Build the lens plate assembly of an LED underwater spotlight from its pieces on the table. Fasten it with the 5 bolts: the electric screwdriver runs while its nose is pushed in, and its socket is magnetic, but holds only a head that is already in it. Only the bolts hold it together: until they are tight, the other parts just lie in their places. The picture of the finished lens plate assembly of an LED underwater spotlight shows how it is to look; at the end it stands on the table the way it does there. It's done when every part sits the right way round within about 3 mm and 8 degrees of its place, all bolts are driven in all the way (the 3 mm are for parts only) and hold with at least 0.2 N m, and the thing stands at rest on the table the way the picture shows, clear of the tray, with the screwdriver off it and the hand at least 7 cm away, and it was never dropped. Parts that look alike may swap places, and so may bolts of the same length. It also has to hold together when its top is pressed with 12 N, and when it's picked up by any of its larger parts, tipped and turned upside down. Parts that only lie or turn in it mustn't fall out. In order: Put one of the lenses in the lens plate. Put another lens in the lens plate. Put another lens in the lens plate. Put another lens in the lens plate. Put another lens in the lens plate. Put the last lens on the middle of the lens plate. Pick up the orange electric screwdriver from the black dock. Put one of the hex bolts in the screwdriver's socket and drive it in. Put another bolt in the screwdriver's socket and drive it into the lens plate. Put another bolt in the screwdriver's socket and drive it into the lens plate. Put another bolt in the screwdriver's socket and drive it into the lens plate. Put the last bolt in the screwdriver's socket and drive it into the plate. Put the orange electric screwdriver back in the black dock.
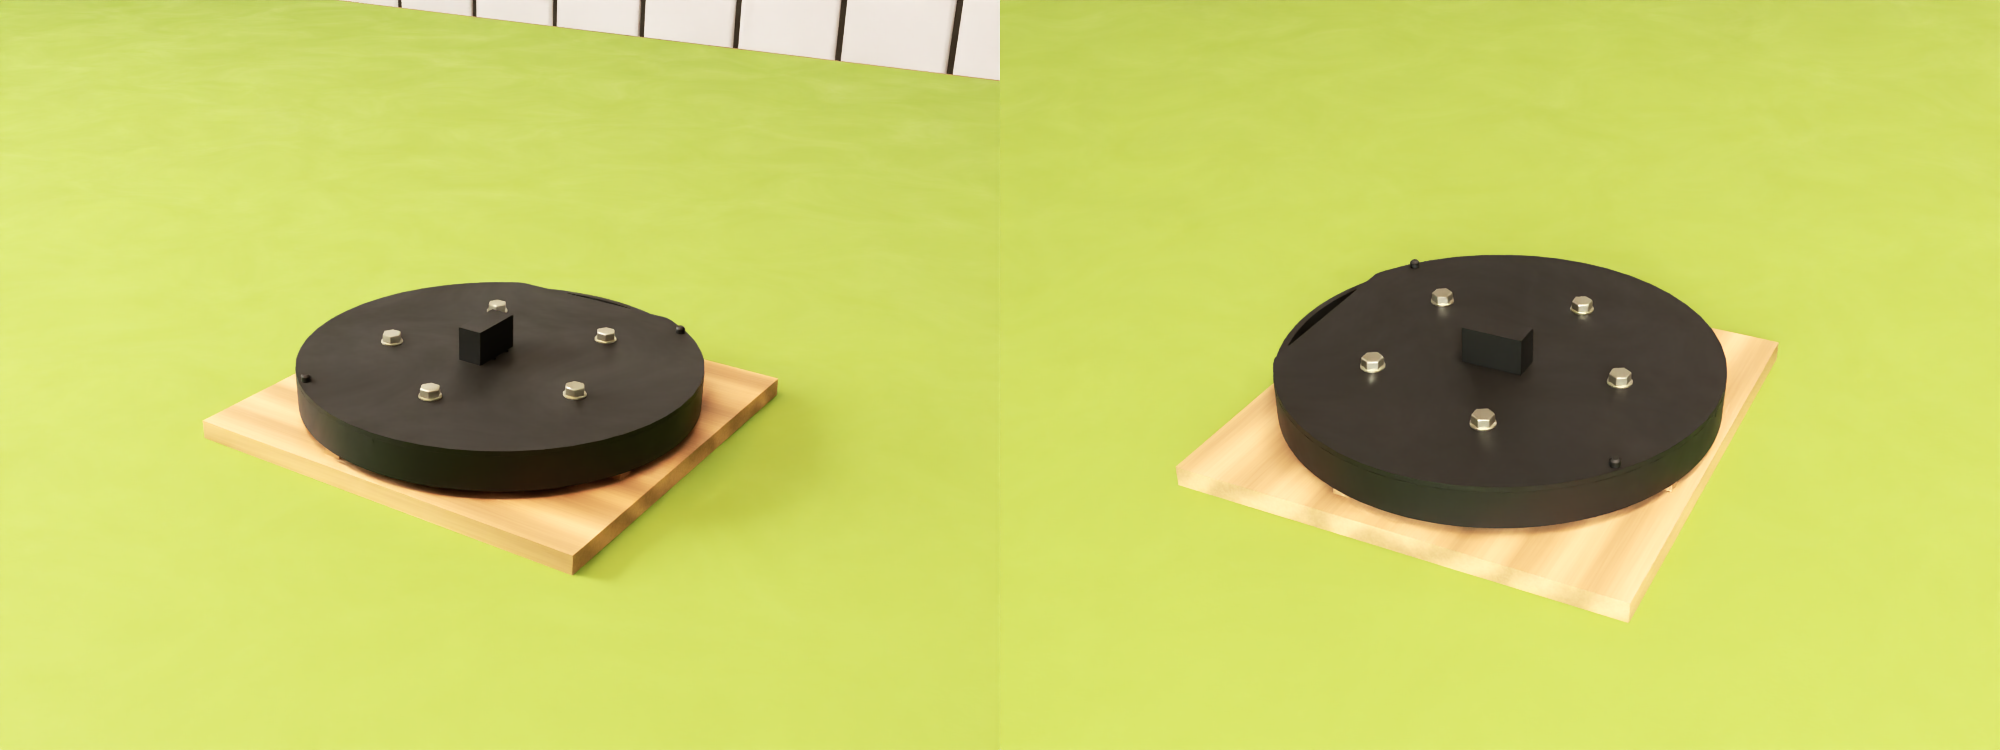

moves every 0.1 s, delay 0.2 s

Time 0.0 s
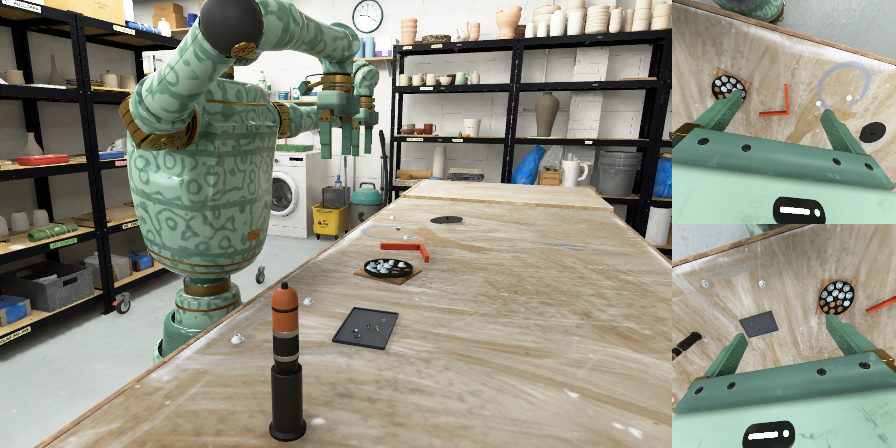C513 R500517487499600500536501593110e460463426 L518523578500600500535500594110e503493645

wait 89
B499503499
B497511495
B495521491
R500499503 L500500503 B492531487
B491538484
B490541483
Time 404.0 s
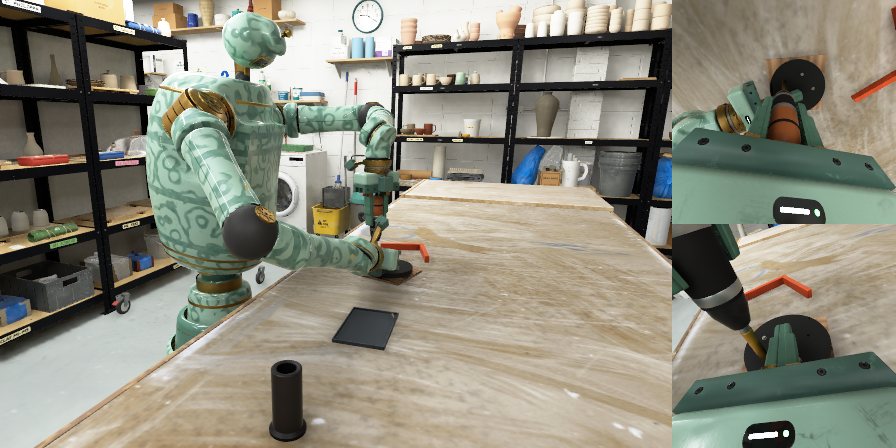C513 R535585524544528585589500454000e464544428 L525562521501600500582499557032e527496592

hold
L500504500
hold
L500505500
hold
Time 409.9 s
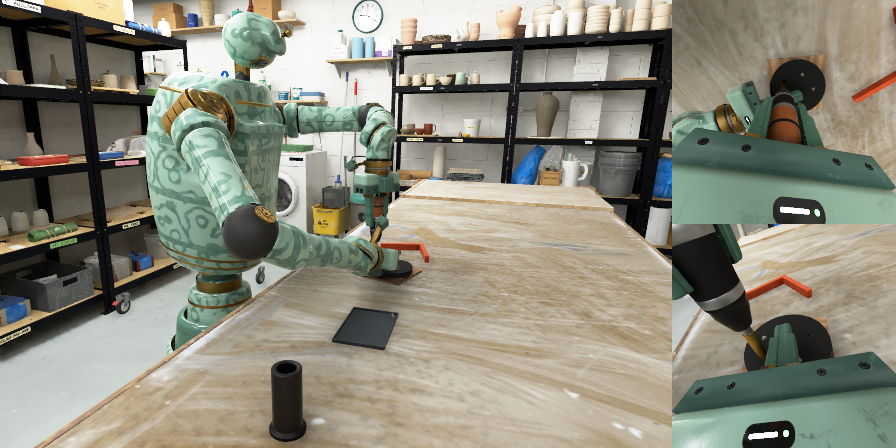C513 R535585524544528585589500454000e464544428 L525563521500600500582500557032e527496592

R500502499 L500493500
L499487500
R499501499 L499479500
R498498498 L500473500
R498493495 L503468501
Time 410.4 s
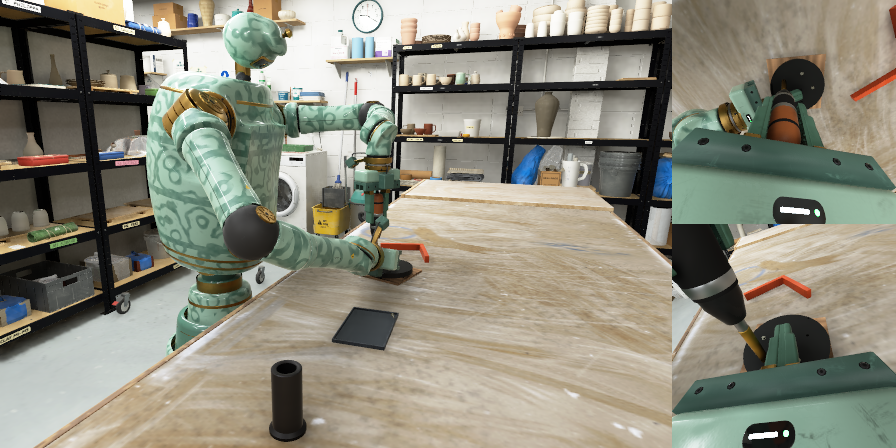C513 R535585524544528585589501454000e464544428 L525559521500600500582500557032e527494593

R498487490500499499500 L508463502
R497484483501497497500 L513463503
R498482473501496496500 L518468503
R499484464500495495514 L519476503
R501488456499494494512 L516485503
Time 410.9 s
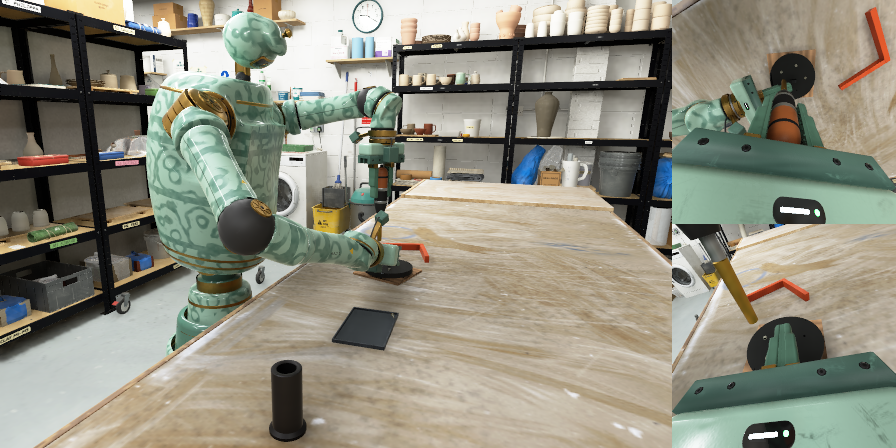C513 R535581519543528586589499455000e462541424 L528543521500600500582500557032e526483594

R501493452496495495500 L510492502
R501496449492497496500e489478481
R499499448488498498500
R497503447484500500500
R496505448479502502500
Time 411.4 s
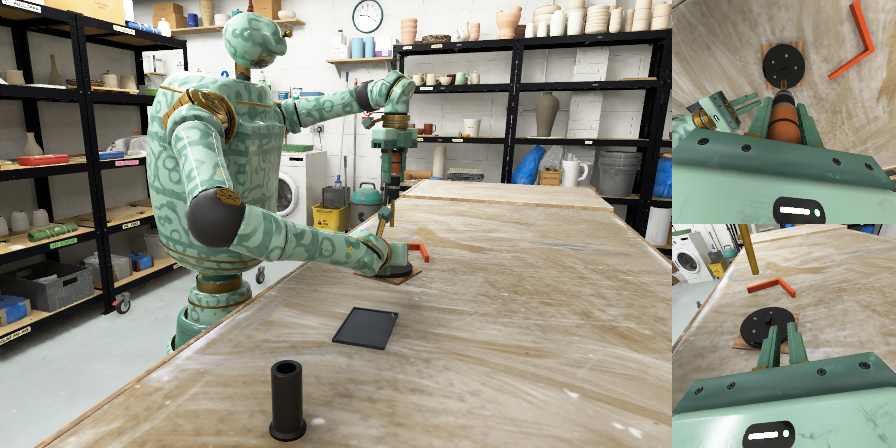C513 R535575496539530587592489463012e454534415 L535536522500600500582500557032e525480594

R494506453476503505500
R494507458475504506500
R494508464474504507500
R493508470474504508500
R494507475473504509500
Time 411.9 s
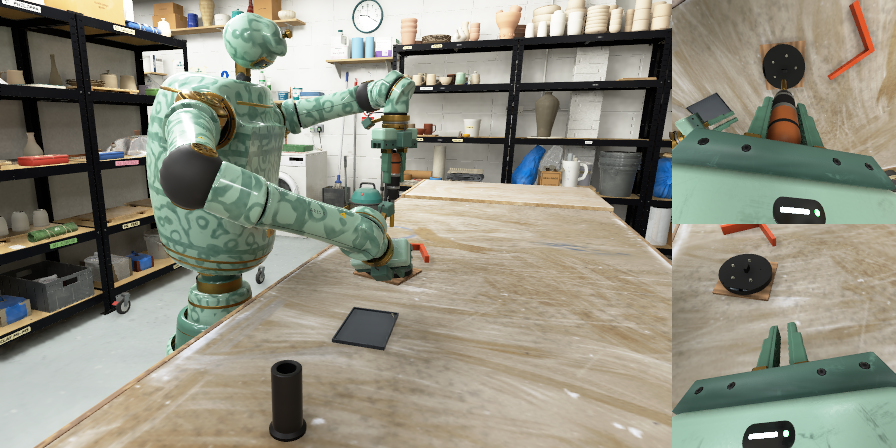C513 R532578470538561569592481466012e448517407 L535536522500600500582500557032e525480594

R494508479471504511500
R495510482469504512500
R496511483470505512500
R496511486474504512500
R496510490480503510500
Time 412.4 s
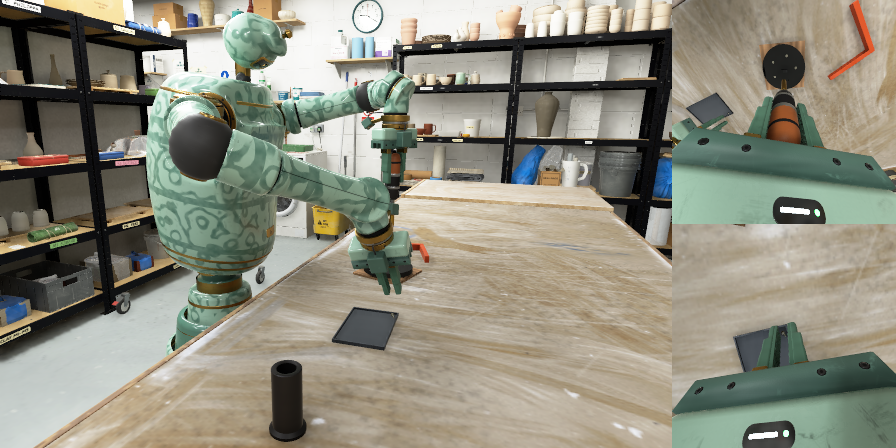C513 R529583457528592527593481469012e455507407 L535536522500600500582500557032e525480594

R497509494487502506500
R498506498493501503500
hold
hold
hold
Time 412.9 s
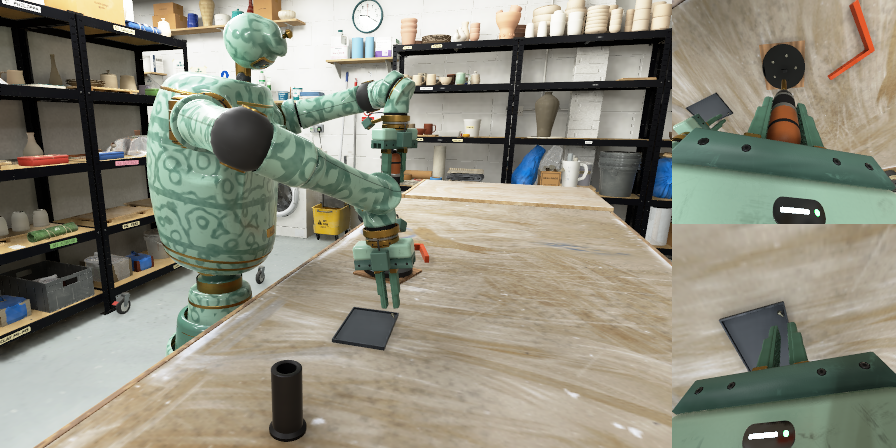C513 R527588452514599497594485470012e466505412 L535536522500600500582500557032e525480594

hold
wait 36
R500501501
R500503503
R501506505500499500500
R502508508e508501505
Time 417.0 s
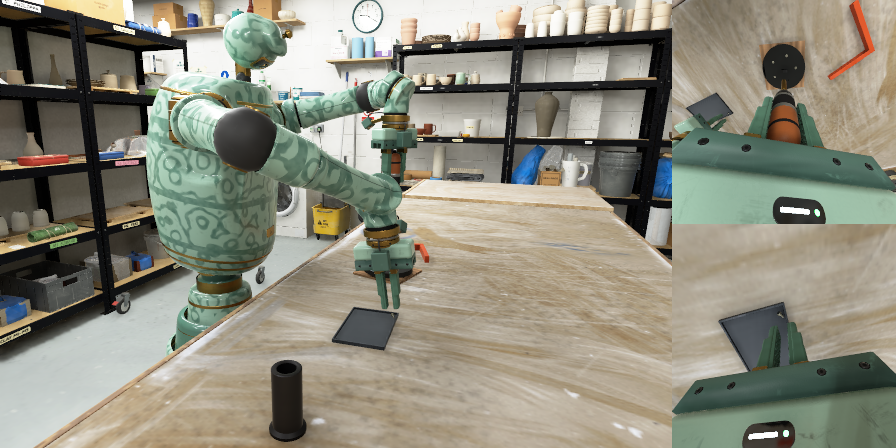C513 R527588452514599496594485470012e467505413 L535536522500600500582500557032e525480594

R502509508500499500500
R501507504
R499506501
R499505500
R500504501
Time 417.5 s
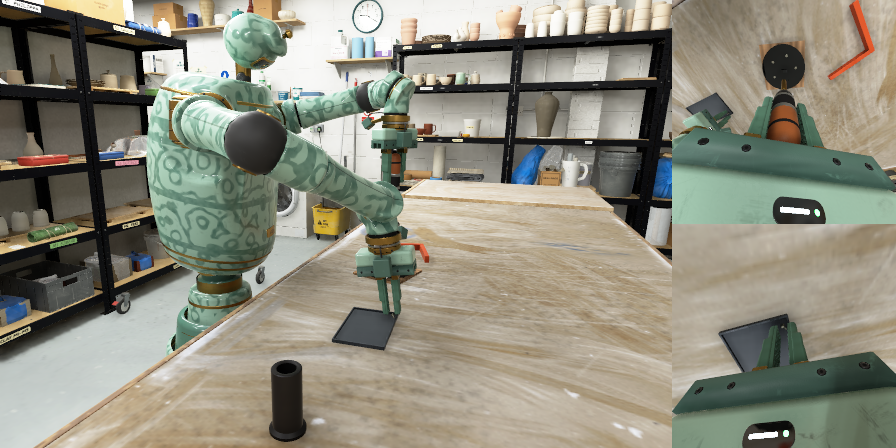C513 R528593455514599496595486471012e470507415 L535536522500600500582500557032e525480594

R500502501
hold
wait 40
R499501500500500500497
hold
R499501500500500500497
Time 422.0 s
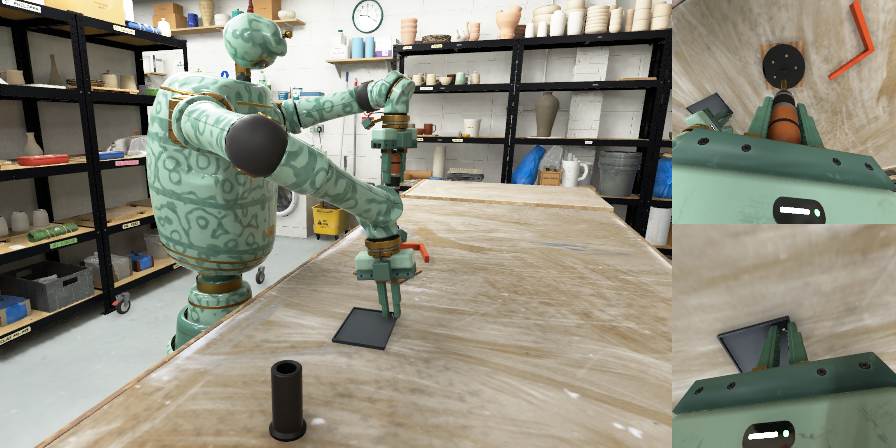C513 R528594455514599496595485471012e470508415 L535536522500600500582500557032e525480594

hold
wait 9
R499500500
R498499500
R495499499
R492498498
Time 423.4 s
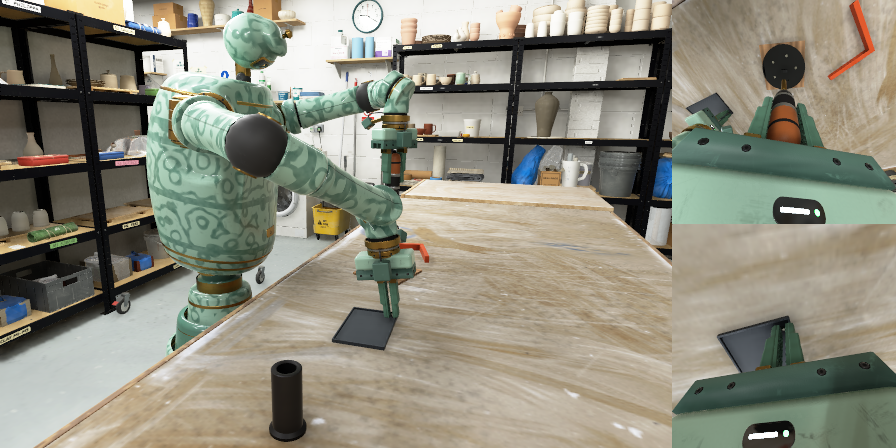C513 R528594455514599496595485471006e470508415 L535536522500600500582500557032e525480594

R490498498
R488499498
R488500498
R488500498
R491500498
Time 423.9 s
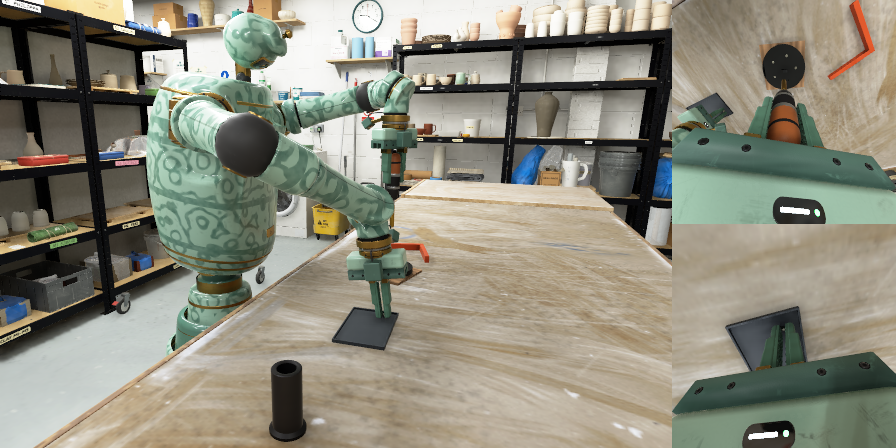C513 R523594454514599496595485471006e467507413 L535536522500600500582500557032e525480594

R493500499500500500505
R496500499
hold
hold
hold
